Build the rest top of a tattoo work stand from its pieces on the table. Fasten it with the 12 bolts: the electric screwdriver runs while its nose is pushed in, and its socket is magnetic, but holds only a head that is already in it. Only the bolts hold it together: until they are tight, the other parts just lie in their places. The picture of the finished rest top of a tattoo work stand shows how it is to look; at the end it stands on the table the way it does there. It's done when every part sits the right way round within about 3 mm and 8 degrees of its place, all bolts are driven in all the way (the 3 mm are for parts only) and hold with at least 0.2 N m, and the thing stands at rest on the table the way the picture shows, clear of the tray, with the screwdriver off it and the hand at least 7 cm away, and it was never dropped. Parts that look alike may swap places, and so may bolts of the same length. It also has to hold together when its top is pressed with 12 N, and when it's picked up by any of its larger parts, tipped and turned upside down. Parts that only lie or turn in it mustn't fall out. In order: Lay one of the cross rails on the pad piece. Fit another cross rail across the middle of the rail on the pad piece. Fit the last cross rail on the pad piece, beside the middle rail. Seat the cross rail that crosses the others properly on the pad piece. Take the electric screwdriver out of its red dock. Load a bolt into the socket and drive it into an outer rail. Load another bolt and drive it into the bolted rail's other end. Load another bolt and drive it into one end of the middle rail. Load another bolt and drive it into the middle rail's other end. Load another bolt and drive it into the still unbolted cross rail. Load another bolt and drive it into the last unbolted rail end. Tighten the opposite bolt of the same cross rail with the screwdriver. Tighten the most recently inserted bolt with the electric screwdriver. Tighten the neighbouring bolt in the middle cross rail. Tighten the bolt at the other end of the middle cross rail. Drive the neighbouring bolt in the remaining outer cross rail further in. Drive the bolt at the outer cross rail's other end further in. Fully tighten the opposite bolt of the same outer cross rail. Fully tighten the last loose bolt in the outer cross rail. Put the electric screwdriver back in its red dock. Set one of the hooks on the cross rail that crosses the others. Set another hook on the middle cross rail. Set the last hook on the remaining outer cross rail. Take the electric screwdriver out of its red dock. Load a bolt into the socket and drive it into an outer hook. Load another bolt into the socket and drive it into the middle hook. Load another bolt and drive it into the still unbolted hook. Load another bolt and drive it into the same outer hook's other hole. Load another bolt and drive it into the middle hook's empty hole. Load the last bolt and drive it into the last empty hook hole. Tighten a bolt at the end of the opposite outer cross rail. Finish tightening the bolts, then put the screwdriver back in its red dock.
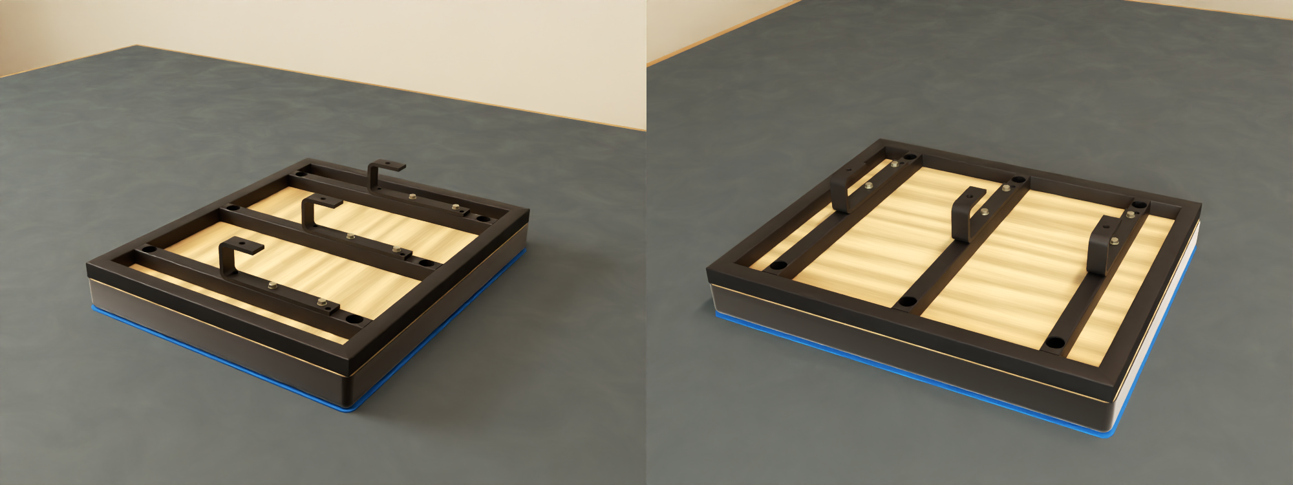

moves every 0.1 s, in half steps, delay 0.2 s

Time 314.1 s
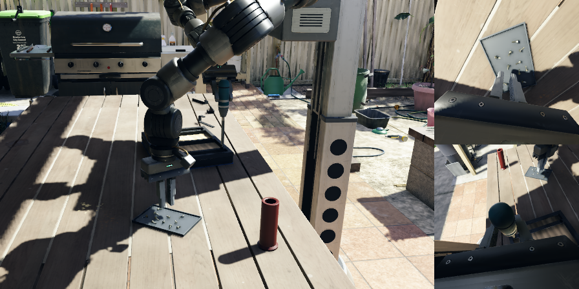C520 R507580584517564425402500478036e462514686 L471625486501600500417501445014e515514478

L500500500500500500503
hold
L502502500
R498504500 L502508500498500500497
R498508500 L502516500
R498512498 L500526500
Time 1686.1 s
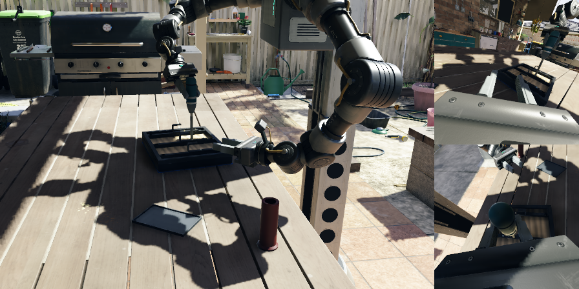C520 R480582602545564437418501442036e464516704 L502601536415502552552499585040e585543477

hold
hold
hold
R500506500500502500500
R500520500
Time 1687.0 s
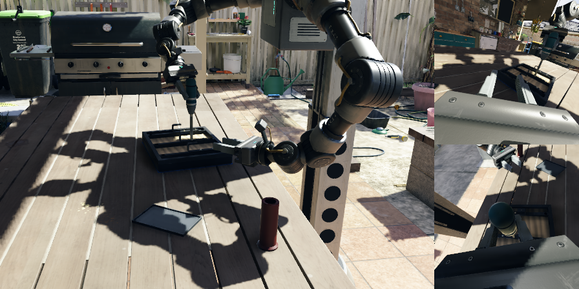C520 R480583602544564437418501443036e465516704 L503601536415502552552500585040e585543477

R500496500500502500500
hold
hold
hold
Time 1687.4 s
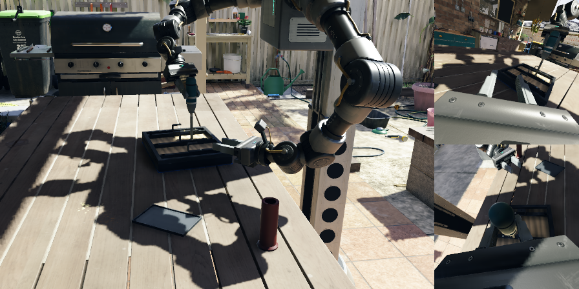C520 R480582602543564436417501444036e465516704 L502601536415502552552499585040e585543477

hold
hold
R500506500
R500518500500502500500
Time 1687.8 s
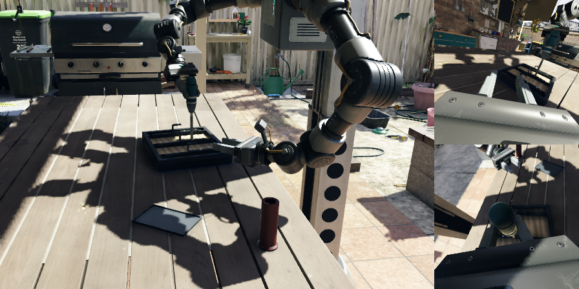C520 R480582602543564436417501444036e465516704 L503601536415502552552499585040e585543477

hold
R500500502500502500500
R500490502500502500500
R498490500
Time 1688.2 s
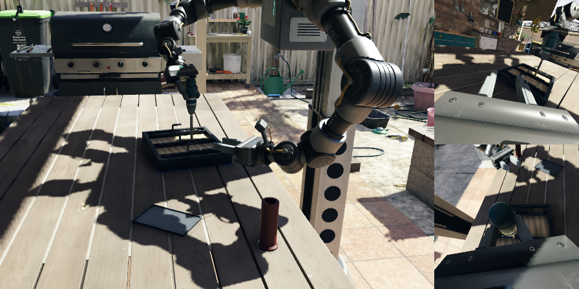C520 R480583602543564436416501445036e465517705 L503601536415502552552500585040e585543477

R500492500500502500500
R500494500
hold
hold
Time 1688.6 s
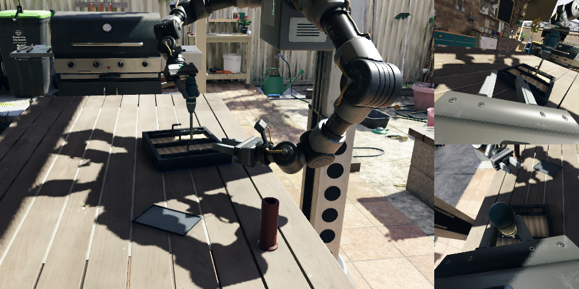C520 R480582602542564435416501446036e465517705 L503601536415502552552499585040e585543477

hold
hold
R500504502
R500518502
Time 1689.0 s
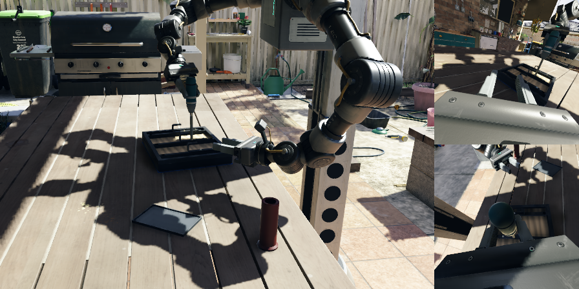C520 R480582602542564435416501446036e465517705 L502601536415502552552499585040e585543477

R500518502500502500500
R500502502
R502490500502502500500
R500490498500502500500
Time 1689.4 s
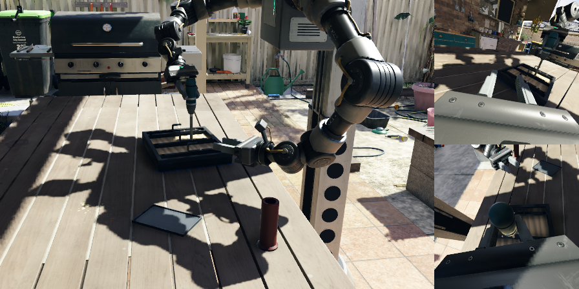C520 R480583602541563435415501447036e466518706 L503601536415502552552500585040e585543477

hold
R500496502500502500500
hold
hold
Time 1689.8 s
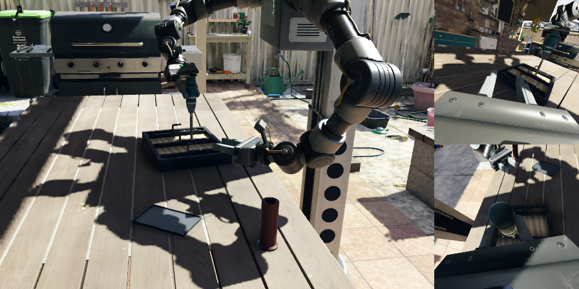C520 R480582602541564434415501448036e465517706 L502601536415502552552499585040e585543477

R500498500
hold
R500496500500494500500
R502490502500480500500
R502488502500472500500
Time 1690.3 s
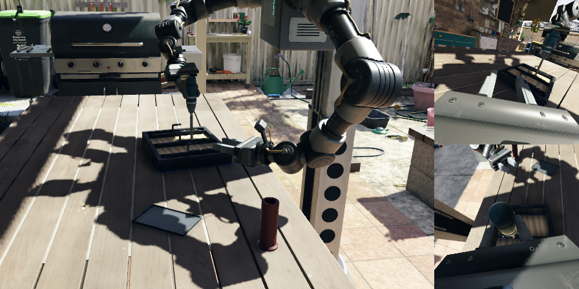C520 R480582602541564435415501448036e466517706 L503601536415502552552499585040e585543477

R502492500500480500500
R500496500
R500498502
hold
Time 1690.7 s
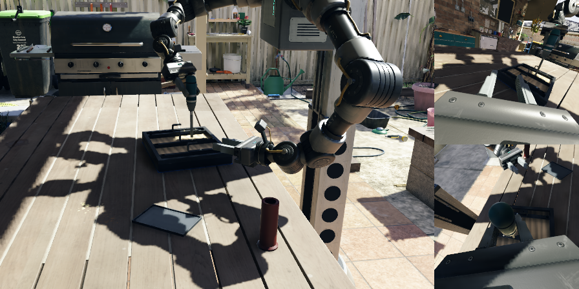C520 R480581602549564441423501437036e463514701 L502601536415502552552499585040e585543477

hold
hold
hold
hold
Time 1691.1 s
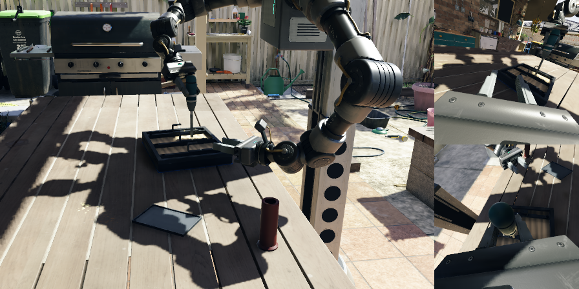C520 R480581602549564441422501437036e464514701 L503601536415502552552499585040e585543477

hold
hold
hold
hold
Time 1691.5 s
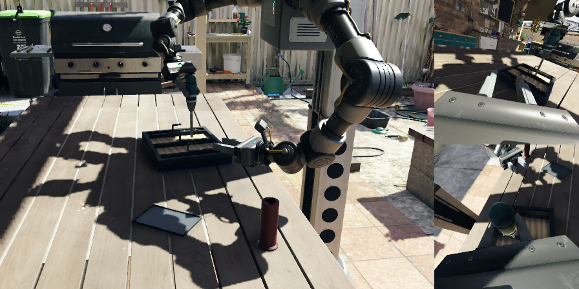C520 R480581602549564441422501437036e464514701 L503601536415502552552499585040e585543477

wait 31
R500504500
R500510500
R502512500
R502508502
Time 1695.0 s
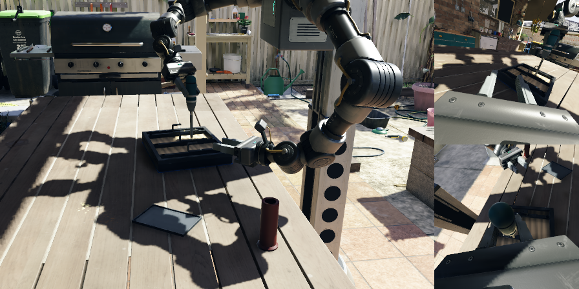C520 R480582602549564441422501437036e464514701 L503601536415502552552499585040e585543477

R502504502
R500504502
hold
hold
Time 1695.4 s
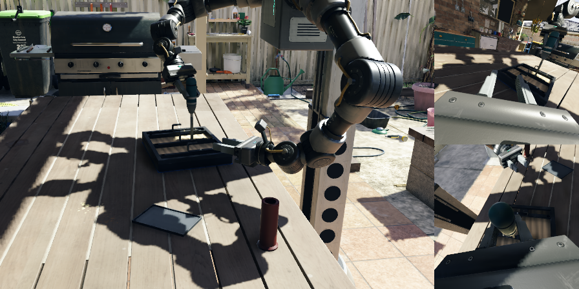C520 R480583602549564441422501437036e464515701 L503601536415502552552499585040e585543477

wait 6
R500498500500498500500
R500494500500490500500
R500492500500486500500
R500492500500488502500
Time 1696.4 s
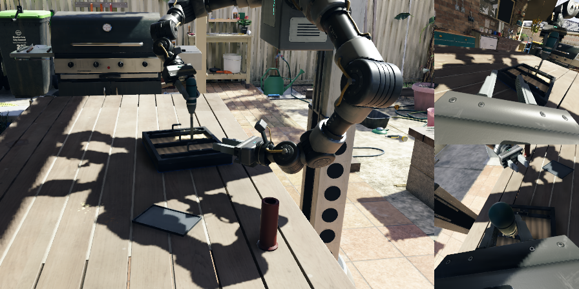C520 R480583602551563442424501435036e464515700 L503601536415502552552499585040e585543477

hold
R500492502
hold
R500498502
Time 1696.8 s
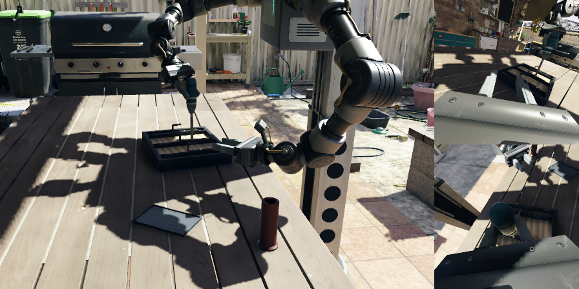C520 R480582602553564445427501431036e463513697 L503601536415502552552499585040e585543477

R500500500
R500510500500502498500
R500518500
R500506502500502500500
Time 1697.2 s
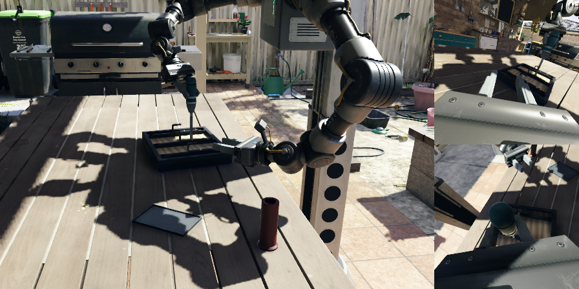C520 R480582602553564444427501431036e463513697 L502601536415502552552499585040e585543477

R500492502500502500500
R500490500
R500492498500502500500
R500492500
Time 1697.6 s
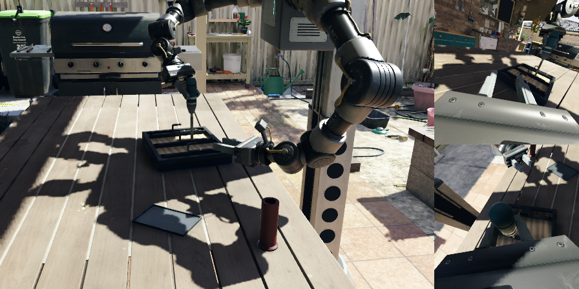C520 R480583602553564444426501432036e463514698 L502601536415502552552499585040e585544477

hold
hold
hold
hold
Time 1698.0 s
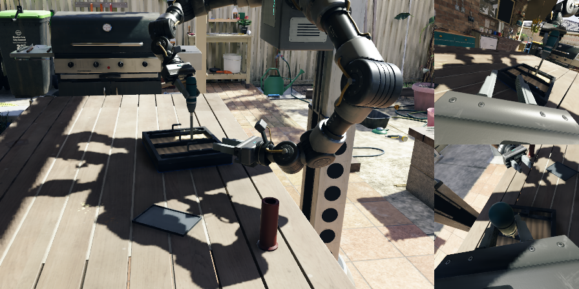C520 R480582602552564443426501433036e463513698 L503601536415502552552499585040e585543477

R500500500
R500510500500502500500
R500518502
R500506502500502500500
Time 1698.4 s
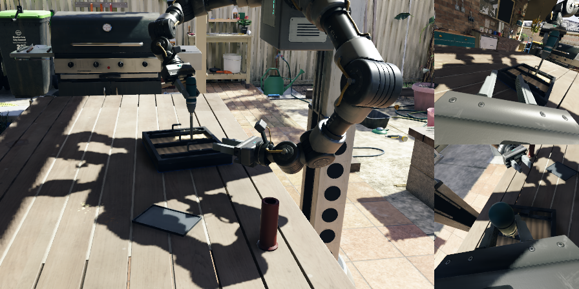C520 R480582602552564443426501433036e463514698 L503601536415502552552499585040e585543477

R502492502500502500500
R500490500
R500492500500502500500
hold
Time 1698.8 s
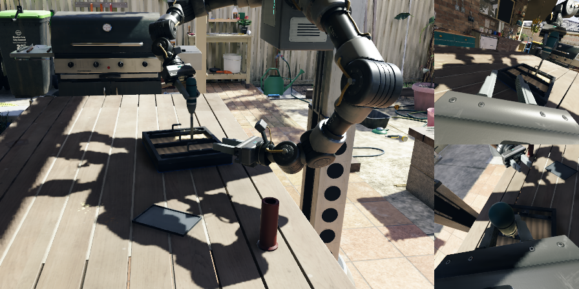C520 R480583602551564442425501434036e463514699 L502601536415502552552499585040e585544477

hold
hold
hold
hold
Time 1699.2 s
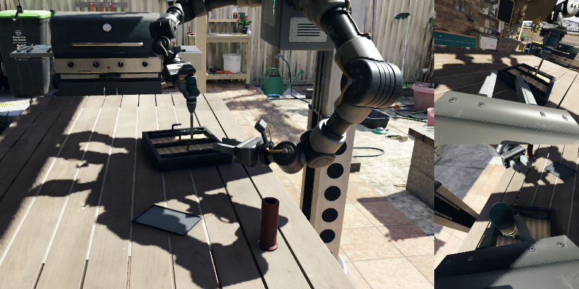C520 R480582602551564442425501434036e463514699 L503601536415502552552499585040e585543477

R500500500
R500512500500502500500
R500518500
R500506502500502500500
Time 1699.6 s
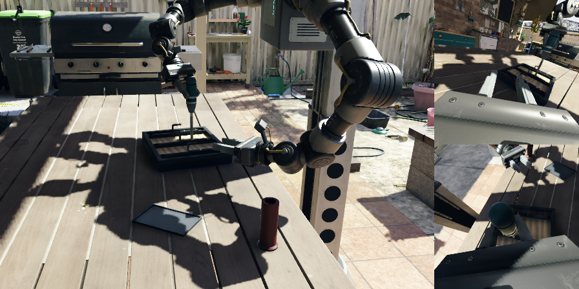C520 R480582602551564442424501435036e463514699 L503601536415502552552499585040e585543477

R500490502500502500500
hold
R500496500500502500500
hold
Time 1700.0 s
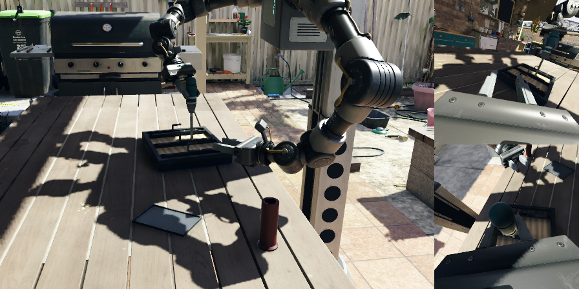C520 R480582602550564441423501436036e463514700 L503601536415502552552499585040e585543477

hold
hold
hold
hold
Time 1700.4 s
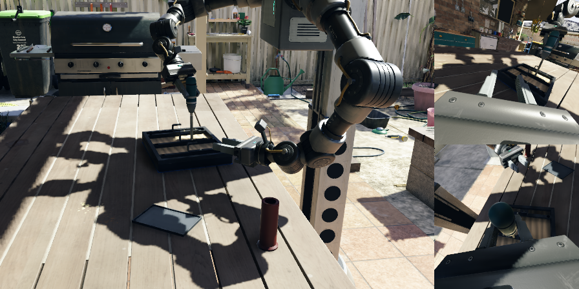C520 R480582602550564441423501436036e464514700 L503601536415502552552499585040e585543477

R500500500
R500512500
R502518500500502500500
R500506502
R500490502500502500500
R500488500500502500500
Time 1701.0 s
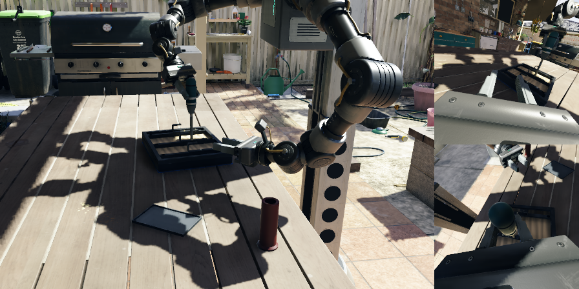C520 R480583602550564441423501436036e464515700 L503601536415502552552499585040e585543477

hold
R500496500500502500500
hold
hold
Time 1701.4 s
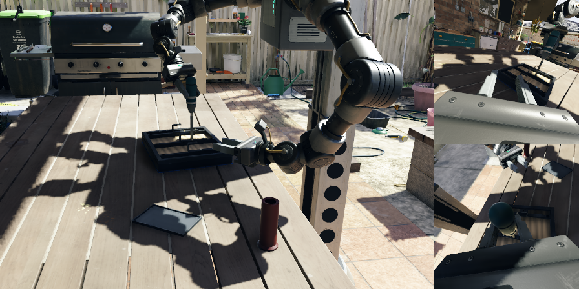C520 R480582602549564440422501437036e464515701 L502601536415502552552499585040e585543477

hold
hold
R500502500
R500514500
R500518502500502500500
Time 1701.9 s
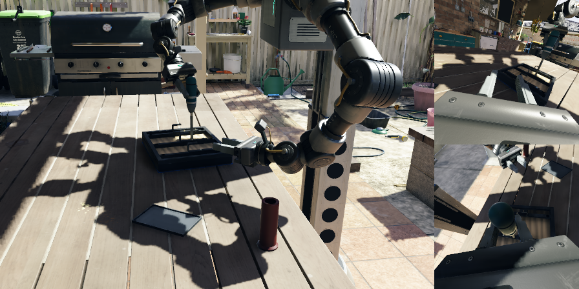C520 R480582602548564440422501438036e464515701 L503601536415502552552499585040e585543477

R500504502
R500490502500502500500
R500490500500502500500
hold
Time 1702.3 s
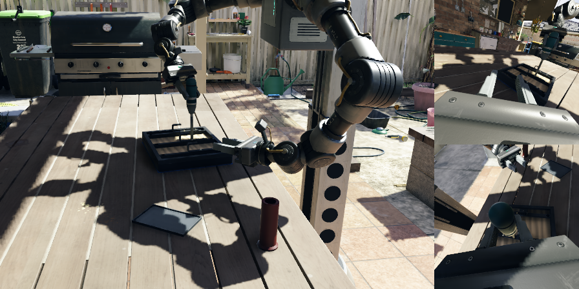C520 R480583602548564439421501439036e464516702 L503601536415502552552499585040e585543477

hold
hold
hold
hold
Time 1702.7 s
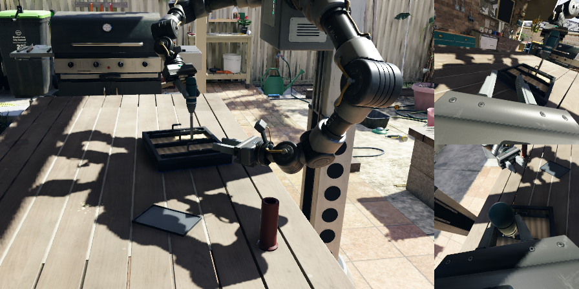C520 R480582602547564439421501439036e464515702 L503601536415502552552499585040e585543477

R498498500
R500502502
R500514502500502500500
R500520502
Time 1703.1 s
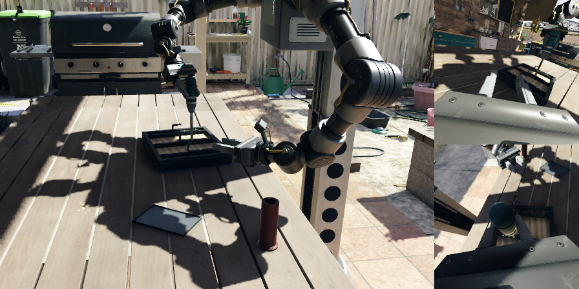C520 R480582602547564439421501439036e464515702 L502601536415502552552499585040e585543477

R500502500
R500488500500504500500
R498498500500500500500
hold
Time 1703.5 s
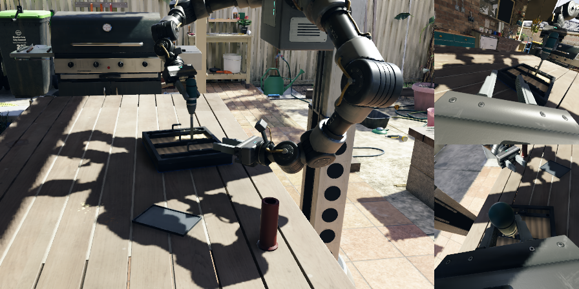C520 R480583602547564439420501440036e464516702 L503601536415502552552499585040e585543477

hold
hold
R500502500
hold
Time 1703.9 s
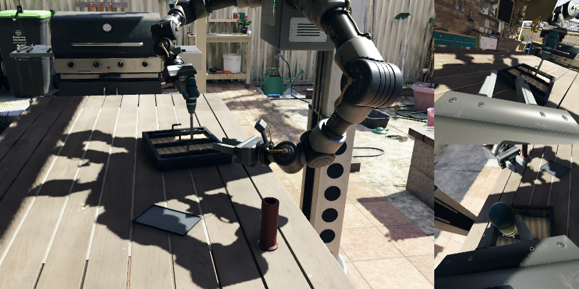C520 R480583602548563439421501439036e464516702 L503601536415502552552499585040e585543477

R500502500500498500500
R500498500500490500500
R502494500500480500500
R502492500
R500492500500492500500
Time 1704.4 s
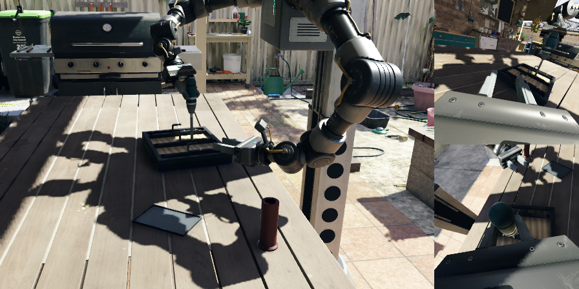C520 R480583602552563442425501434036e463515699 L503601536415502552552499585040e585543477

hold
hold
hold
hold
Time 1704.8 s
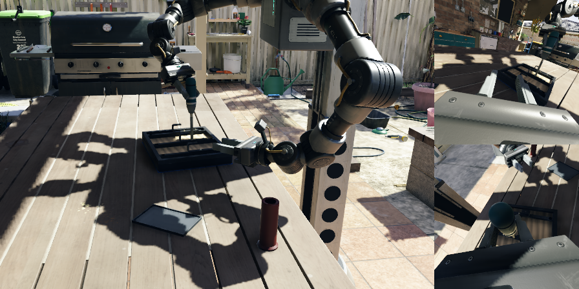C520 R480582602554563444427501432036e463514697 L502601536415502552552499585040e585543477

hold
R500502500
R502514500
R502522502
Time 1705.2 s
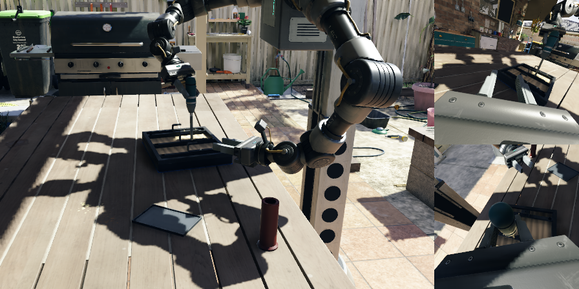C520 R480582602554563444427501432036e463514698 L502601536415502552552499585040e585543477

R502510502500502500500
R502494502
R502492500500502498500
R500496498500502500500
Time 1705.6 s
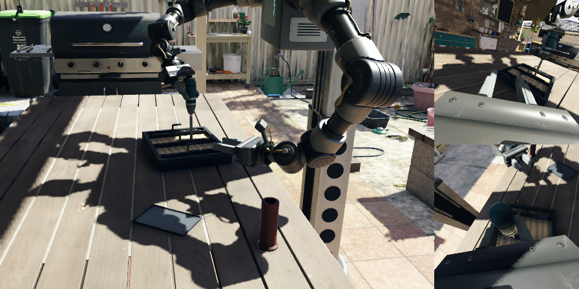C520 R480583602553563443427501432036e463514698 L503601536415502552552499585040e585543477

hold
hold
hold
hold
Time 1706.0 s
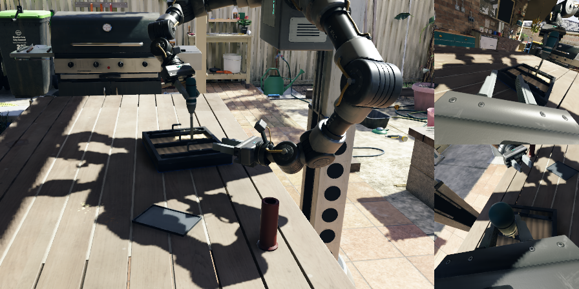C520 R480582602553563443426501433036e463514698 L503601536415502552552499585040e585543477

hold
R500498502
R500492502
R500486502500498500500
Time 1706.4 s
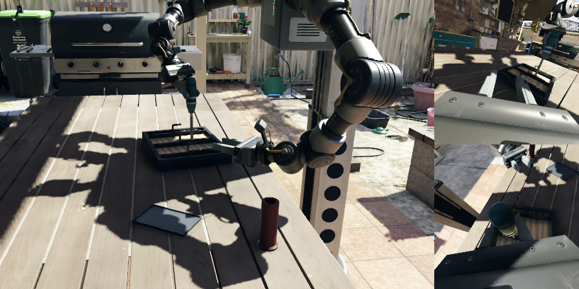C520 R480582602553563443426501433036e463514698 L503601536415502552552499585040e585543477

hold
hold
R502498500
hold
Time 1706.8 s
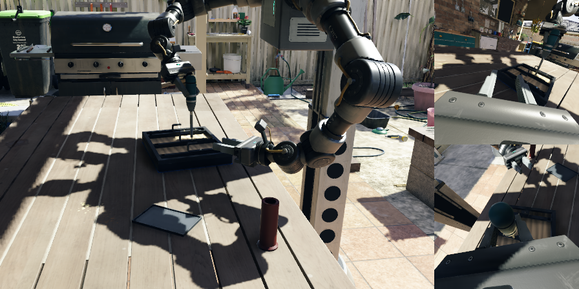C520 R480581602553563444427501432036e463513698 L503601536415502552552499585040e585543477

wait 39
R500502502
R500508502
R500512502
R500508500
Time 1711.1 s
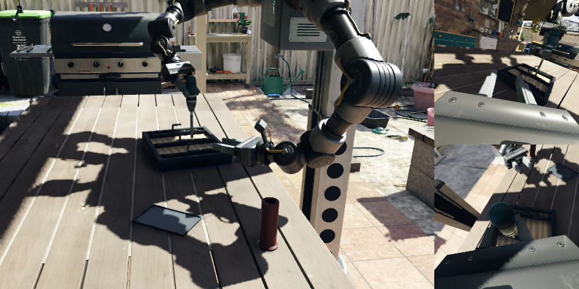C520 R480581602553563444427501432036e463513698 L503601536415502552552499585040e585543477

R500504500
hold
hold
hold
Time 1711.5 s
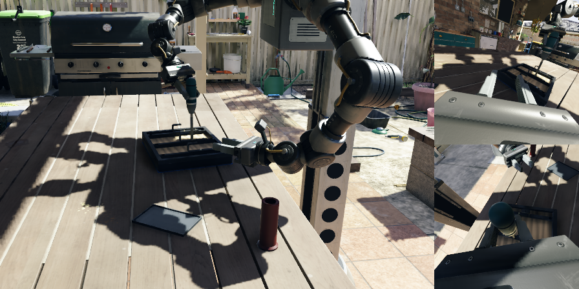C520 R480583602553563444427501432036e463514698 L503601536415502552552499585040e585543477

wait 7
R498500500500504500500
R498500498500508500500
R498500498500512500500
R498500500498514502500
R498500500498514502500
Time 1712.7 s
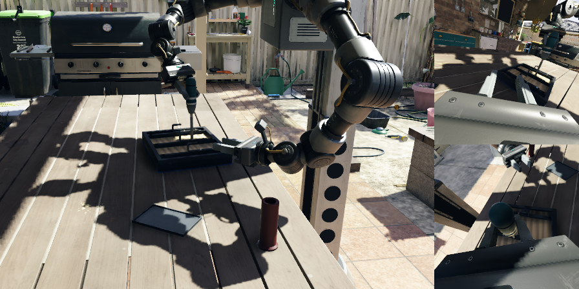C520 R480583602551563442424502435036e464515699 L503601536415502552552499585040e585543477

R498500500498512500500
R496500498500512500500
R498500498500514500500
R498500500500514502500
